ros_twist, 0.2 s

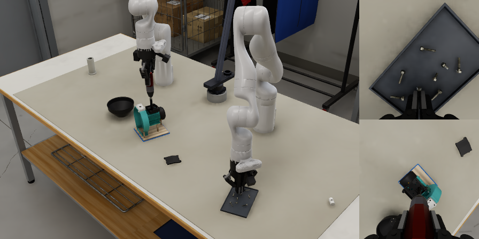R 417 -11 274, 0 0 -100, 87 50 0, 30. L 467 523 28, 0 0 -100, 90 -45 0, 2. Camera 1416 1238 1095, -57 -61 -54, -71 70 -4

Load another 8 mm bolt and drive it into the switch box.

right_twist: {linear: {x: 0.000, y: 0.000, z: 0.005}, angular: {x: 0.00, y: 0.00, z: 0.00}}
right_gripper: {position: 0.019}
left_twist: {linear: {x: 0.000, y: 0.000, z: 0.000}, angular: {x: 0.00, y: 0.00, z: 0.00}}
left_gripper: {position: 0.000}
